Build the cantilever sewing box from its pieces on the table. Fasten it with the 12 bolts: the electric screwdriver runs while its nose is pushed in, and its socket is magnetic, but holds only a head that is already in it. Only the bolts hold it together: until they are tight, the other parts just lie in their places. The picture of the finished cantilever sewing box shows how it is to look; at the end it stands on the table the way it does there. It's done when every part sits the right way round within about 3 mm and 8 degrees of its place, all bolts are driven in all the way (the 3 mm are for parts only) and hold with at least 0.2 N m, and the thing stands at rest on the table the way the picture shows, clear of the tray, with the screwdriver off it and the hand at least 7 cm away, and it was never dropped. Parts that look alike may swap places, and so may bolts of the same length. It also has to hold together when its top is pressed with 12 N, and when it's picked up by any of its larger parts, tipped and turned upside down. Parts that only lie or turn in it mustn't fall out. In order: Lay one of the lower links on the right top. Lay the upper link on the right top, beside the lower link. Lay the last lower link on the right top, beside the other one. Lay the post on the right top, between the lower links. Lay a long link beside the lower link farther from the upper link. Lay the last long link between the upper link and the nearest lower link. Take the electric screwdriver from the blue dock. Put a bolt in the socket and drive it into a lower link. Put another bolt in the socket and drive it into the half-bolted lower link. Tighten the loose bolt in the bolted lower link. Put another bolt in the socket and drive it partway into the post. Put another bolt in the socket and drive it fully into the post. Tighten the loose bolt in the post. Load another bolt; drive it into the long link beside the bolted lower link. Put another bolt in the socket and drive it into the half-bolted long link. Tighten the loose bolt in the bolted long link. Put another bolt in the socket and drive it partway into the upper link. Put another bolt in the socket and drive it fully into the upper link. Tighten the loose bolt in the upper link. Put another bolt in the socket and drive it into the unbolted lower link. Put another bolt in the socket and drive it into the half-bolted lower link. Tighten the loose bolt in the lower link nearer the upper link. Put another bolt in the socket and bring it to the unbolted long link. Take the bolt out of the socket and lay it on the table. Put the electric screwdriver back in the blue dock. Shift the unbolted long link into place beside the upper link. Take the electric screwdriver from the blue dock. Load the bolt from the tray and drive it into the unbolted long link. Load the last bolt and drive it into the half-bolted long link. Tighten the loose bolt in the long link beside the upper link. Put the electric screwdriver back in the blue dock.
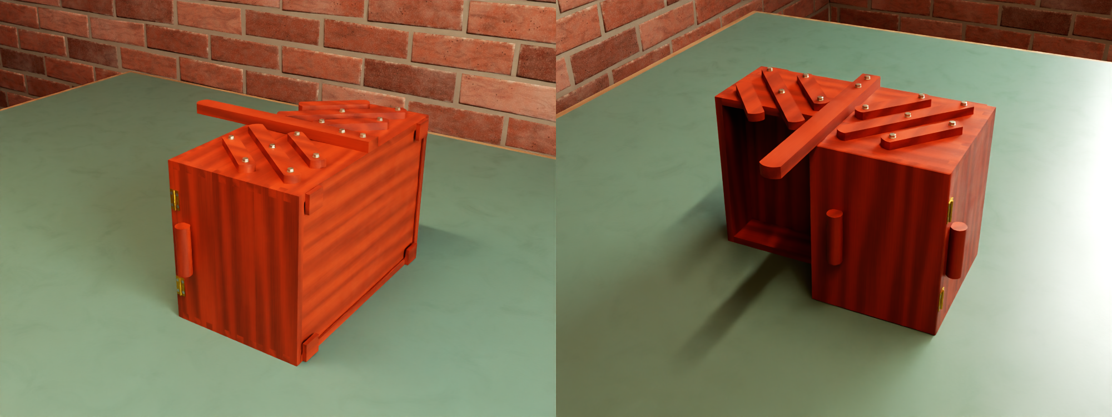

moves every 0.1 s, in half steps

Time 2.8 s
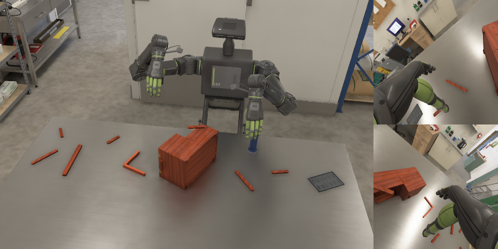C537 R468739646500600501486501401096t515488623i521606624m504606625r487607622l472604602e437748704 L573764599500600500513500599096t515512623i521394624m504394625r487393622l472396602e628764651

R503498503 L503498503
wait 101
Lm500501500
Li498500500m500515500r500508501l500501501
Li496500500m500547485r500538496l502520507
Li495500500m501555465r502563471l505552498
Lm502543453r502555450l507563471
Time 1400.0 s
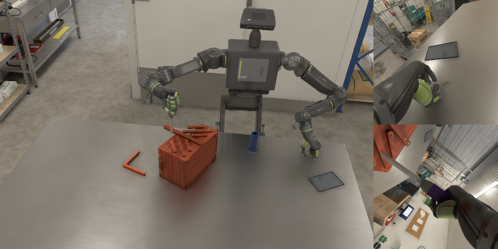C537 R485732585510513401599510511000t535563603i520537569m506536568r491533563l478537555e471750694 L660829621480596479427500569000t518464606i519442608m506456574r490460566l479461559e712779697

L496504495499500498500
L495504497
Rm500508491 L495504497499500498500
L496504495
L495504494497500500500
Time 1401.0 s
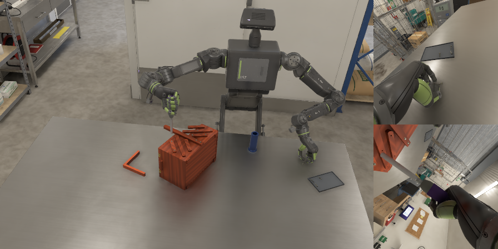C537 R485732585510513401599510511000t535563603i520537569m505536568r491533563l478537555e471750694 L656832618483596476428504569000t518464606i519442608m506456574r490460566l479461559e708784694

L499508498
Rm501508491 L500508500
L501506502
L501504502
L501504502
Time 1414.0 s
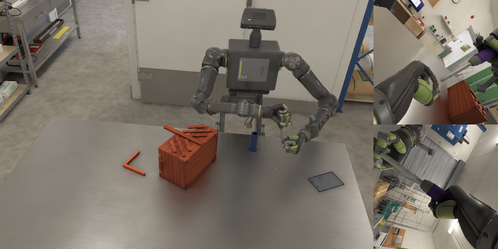C537 R618750592563508423577486562000t535563603i520537569m505536568r491533563l478537555e519771663 L617794609400502493492495600000t519458605i519449606m506455563r490457556l478458551e703793701

hold
Li502510494
Rm501508491 L500498503t501488493
hold
Li502510494
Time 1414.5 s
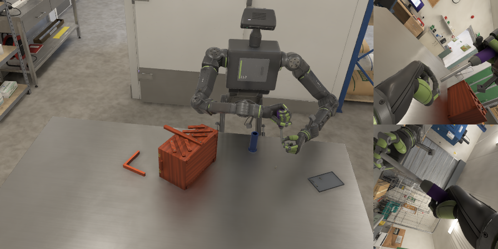C537 R618750592563508423577486562000t535563603i520537569m506536568r491533563l478537555e519771663 L617794609400502493492495600000t518458606i520449607m506455563r490457556l478458551e703793701

Li502511494
hold
Ri501508489m500508491 Lt501488492i502511493
Lt501487492i502511493
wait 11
Ri501507488
Rm499508490
hold
hold
hold
hold
Rm500508491
hold
hold
hold
Rm501508491
Rr500510489
hold
hold
hold
hold
Rm500508491
hold
hold
Ri501508489
hold
Rr499510489
hold
hold
hold
hold
hold
hold
hold
Rm499508491
hold
hold
Rm500508491
hold
Rr499510489
Ri502507489
hold
hold
hold
hold
hold
Rm501508491
hold
hold
hold
Rm500508491
Ri501507489
hold
hold
hold
hold
hold
hold
hold
hold
hold
hold
Rm499508491
hold
hold
Rm500508491
R497494503 L498500501
L500502503
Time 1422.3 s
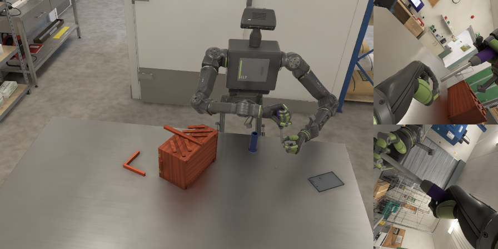C537 R618750592563508423577486562000t535563603i520537569m505536568r491533563l478537555e519771663 L617794609400502493492495600000t518458606i520449607m506455563r490457556l478458551e703794701

R497492503i501508489 L500504503
R497490503 L500506503
R496488501 L503508503500502497500
R493488504 L507506502496508493500
R484486508 L516500497493518482500
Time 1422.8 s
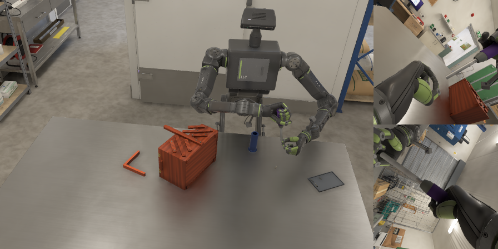C537 R618748592563508423577486562000t535563603i520537569m505536568r491533564l478537555e519770663 L618796609400505495495496600000t518458606i520449607m506455563r490457556l478458551e702795702

R470484514500500503500 L522496492491526474500
R454482525498500504500 L526494491490530469500
R440482531497500505500m501508491 L526494494491530471500
R434480536498500507500 L525492495490528469500
R434480536498500507500 L525492492490528469500
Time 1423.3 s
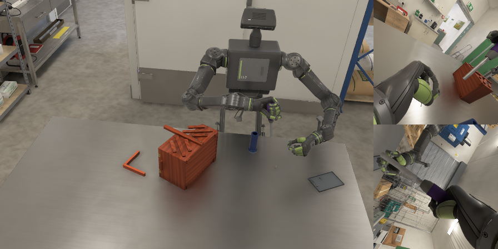C537 R607745597563509423578490562000t535563603i520537569m506536568r491533564l478537555e506767667 L625797608405528517518502598000t518458606i520449607m506455563r490457556l478458551e704787693

R436482535498498507500 L525494492490528469500i502512492
R436482532497498505500 L523494494489528468500
R434482534497500505500m500508491 L523494494489524465500
R434482536498500507500 L522496495491518464500
R435482538498500507500 L522498495489510462500
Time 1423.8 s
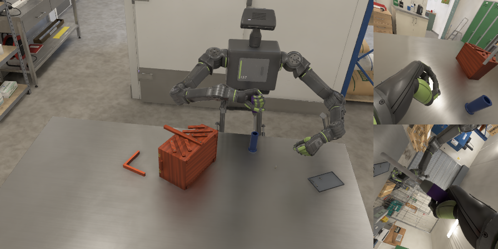C537 R588740607562510422578497562000t535563603i520537569m506536568r491533564l478537555e491765675 L633797606427559534543501590000t518458606i520449607m506455563r490457556l478458551e703778682

R437480537498500507500 L521498493488502461500
R438482535499500506500 L516498494488492461500
R437482534498500504500 L513500497488484461500
R436484532497498505500i501507488 L510502497489480465500e519468505
R434482534498498507500 L507502496488476466500
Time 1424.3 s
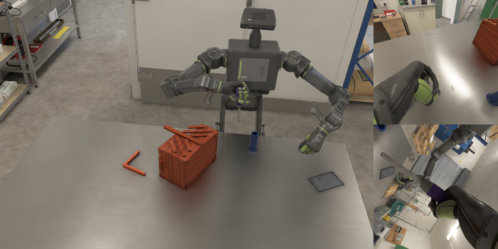C537 R570736616562511422578502562000t535563603i520537569m506536568r491533564l478537555e479762686 L639799604451584522535496594000t518458606i520449607m506455563r490457556l478458551e707769682

R437482534498500507500 L507506496486476467500
R440482531498500507500 L507512499487476472500
R443482529498500507500 L507522499491480476500
R454486525 L504530499493488482500
R464490519500500503500 L502530499
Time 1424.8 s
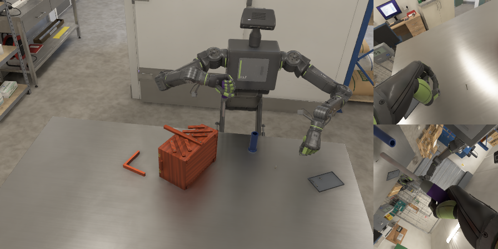C537 R556732624561513422578508562000t535563603i520537569m506536568r491533563l478537555e470759698 L641803602469595506516499599000t518458606i520449607m506455563r490457556l478458551e709768682

R477494513500500503500m499508491 L500524500499498498500
R489494509 L501512502
R498496504
hold
Rm500508491
hold
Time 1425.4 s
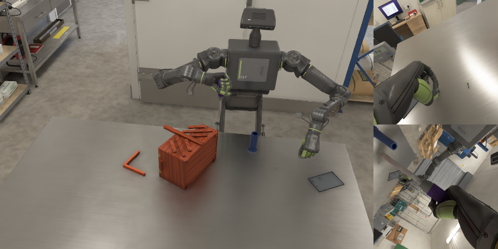C537 R552731626561513422578509562000t535563603i520537569m506536568r491533563l478537555e469758700 L641808602471596504515500599000t518458606i520449607m506455563r490457556l478458551e708769683

hold
hold
hold
hold
hold
Rm501508491
hold
hold
Ri501508489
hold
hold
Rm500508491
hold
hold
Ri502507489
hold
hold
hold
hold
hold
hold
Rm499508491
hold
hold
Ri501508489
hold
hold
Rm500508491
hold
hold
hold
hold
hold
Rm501508491
hold
hold
hold
hold
hold
Rm500508491
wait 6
Rm499508491
hold
hold
hold
hold
L497500503499508498500
Ri501507488m500508491 L491502502499518498500i502511493
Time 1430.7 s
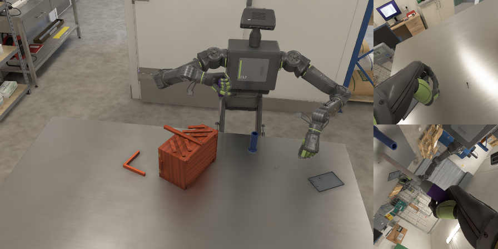C537 R552731626561513422578509562000t535563603i520537569m505536568r491533564l478537555e469758700 L641808602472596505519500598000t518458606i520449607m506455563r490457556l478458551e708769682

L484504500496530498500t501489493i502510494m500500499
L478508502496544498500t501488492i502511493
L471510503493556498500t501489493i502509494
L468512503492564496500t501488492i502510493
L466514502492568496500t501490494i502508495m500500502r500501501l500500501
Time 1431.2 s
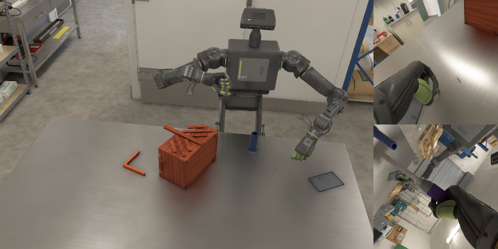C537 R552731626561513422578509562000t535563603i520537569m505536568r491533563l478537555e469758700 L634812602478597513562504578000t518458606i520449607m506455562r490457556l478458551e703771678

Rm501508491 L466514502492570496500t500495497i501503498m500501507r500501502l501501503
L466512502492570496500t499503499i499496500m500501510r500502505l500501505
L465514505492570496500t499502500i499496501m500501509r500502509l501502505
L465514505492570496500t500505500i499494501l500501503
L465514505492570496500t500503500i500497500l500500502
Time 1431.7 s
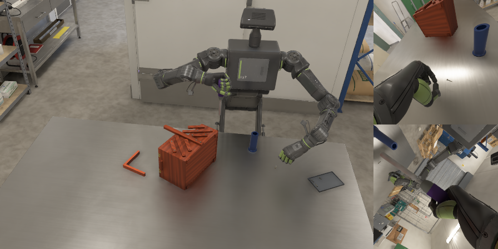C537 R552731626561513422578509562000t535563603i520537569m506536568r491533563l478537555e469758700 L625816603491598516597505524000t518462606i519444608m506457573r490460565l479460556e688773666

L464512504492568496500t500503500i500497500m500500502r500500502l500500502
L464514504492568496500t500502500
Rm500508491 L465516505492570496500
L467518507492570496500l500500501
Rr500510488 L473526504495556497500
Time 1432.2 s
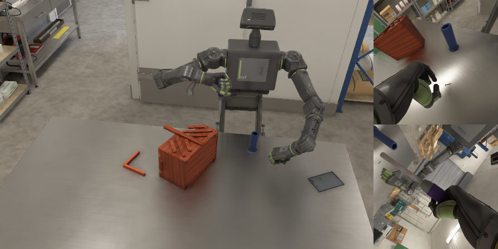C537 R551731626561513422578508562000t535563603i520537569m506536568r491533563l478537555e469758700 L615821604503599511592502461000t518464606i519442608m507457574r490460566l478460558e665770655

L483536504495538497500
L493534504496520498500l500501501
L500526503
L501514502500502500500l501501501
Ri501508489m499508491 L503504503
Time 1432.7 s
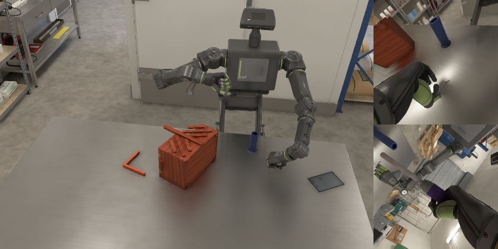C537 R552731626561513422578509562000t535563603i520537569m506536568r491533563l478537555e469758700 L614829604505599509586500449000t518464606i519442608m507457574r490460566l479461560e654769653

Rr499510489
hold
hold
hold
hold
hold
Rm500508491
hold
hold
hold
Rm501508491
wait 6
Ri502507489m500508491
hold
hold
hold
hold
Rm499508491
hold
hold
hold
hold
Ri501508489
hold
hold
hold
Rm500508491
hold
hold
Rr499510489
Rm501508491
hold
hold
hold
hold
hold
L503500503
Rm500508491 L504500505
L504502507
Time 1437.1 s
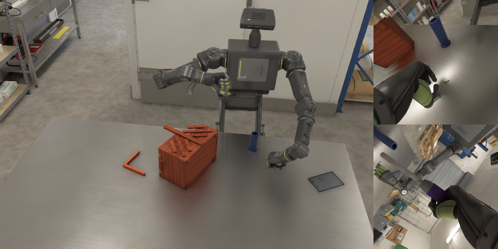C537 R551731626561513422578508562000t535563603i520537569m506536568r491533563l478537555e469758700 L614829604505599509586500449000t518464606i519442608m507457574r490460566l479461560e654769653

L505502509500500503500
L508502509
L508502509501500502500
Rm499508491 L506504511501500502500
L506504511
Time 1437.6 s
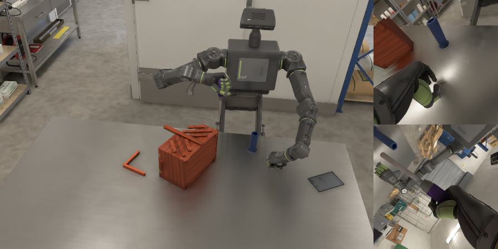C537 R551731626561513422578508562000t535563603i520537569m506536568r491533563l478537555e469758700 L615830606504599510586501449000t518464606i519442608m507457574r490460566l479461560e657771654

L507504512501500502500
L507502512
L507504512500502503500e510500502
L506504511501502504500
L508504509
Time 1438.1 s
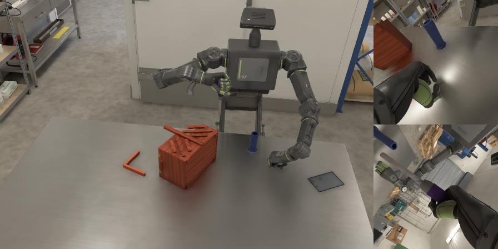C537 R551731626561513422578508562000t535563603i520537569m505536568r491533563l478537555e469758700 L616832608503599510585503448000t518464606i519442608m507457574r490460566l479461560e661772655

L508508509
Rm500508492 L505508506
Ri501507488 L501508504
L500506503
L500504503
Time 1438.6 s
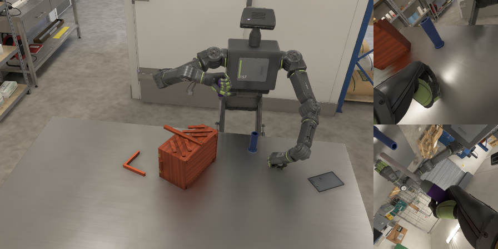C537 R551731626561513422578508562000t535563603i520537569m505536568r491533563l478537555e469758700 L617834609502599511586504448000t518464606i519442608m507457574r490460566l479461560e661774656

Rm501508491 L503502503
L503502503
L503502503
L503498503
Rm500508491
L501498502
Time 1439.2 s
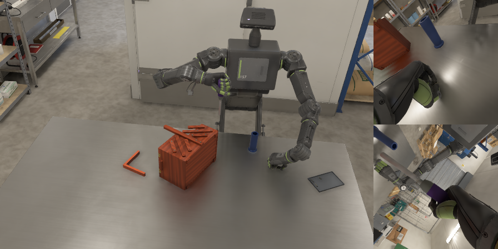C537 R551731626561513422578508562000t535563603i520537569m506536568r491533563l478537555e469758700 L617835609502599511586504448000t518464606i519442608m507457574r490460566l479461560e661774656

hold
hold
Lt500500501
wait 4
Lt499500500
L501500504501500502500
Rm499508491 L501502504i500501500
Lt500498499i500503499m500500499r500500499l500500499
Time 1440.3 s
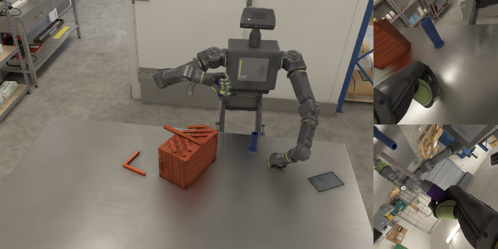C537 R551731626561513422578508562000t535563603i520537569m505536568r491533563l478537555e469758700 L617835609501599511585505448000t517464606i519443608m507457574r490460566l479461560e660774656

L500502503500502500500t501496498i501505498m500500497r500500497l500500497
Ri501508489 Ll501500497
Lt501496498i501504498m500500497r500500497
L503500503t500496499i500503498m500500497r500500497l501499497
Lt500498500i500502500m500500497
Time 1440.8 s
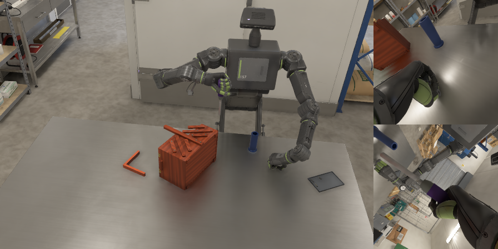C537 R551731626561513422578508562000t535563603i520537569m505536568r491533563l478537555e469758700 L617835609502599511585505448000t518460604i520447606m507457570r490460562l480461556e660774655

Rm500508490 Lt500497500m500500497r500500497
Lt501496499i501503499m500500497r500500497l500500498
Lm500500497l500500498
Rm501508491 Lt500498499i500502499m500499498r500499498l500499499
Ll500499500
Lt500497499i500503499r499498499l500499500
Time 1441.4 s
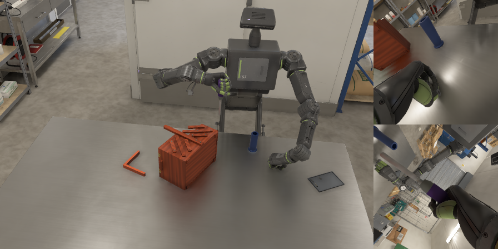C537 R551731626561513422578508562000t535563603i520537569m506536568r491533563l478537555e469758700 L617835609501599512585505448000t518460605i519447607m507456565r491459558l479460553e660774655

hold
Lm500500499
Ll500500499
hold
hold
Rm500508491
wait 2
L501498502
L501492502
L501484502t501496498i501504498
L505476503t501495498r500499499
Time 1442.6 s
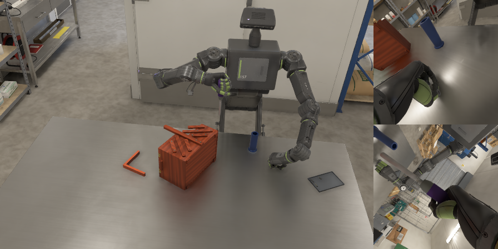C537 R551731626561513422578508562000t535563603i520537569m506536568r491533563l478537555e469758700 L617834609502599512585505448000t518460605i519447607m507456565r490458558l478459552e660774655

L515460509500502500500i501505497m500499499l500499499
Rm499508491 L531452516499506498500
L560466526497514497500r500500499
Ri502507489 L586490538497522497500m500500499
L591506541499524498500
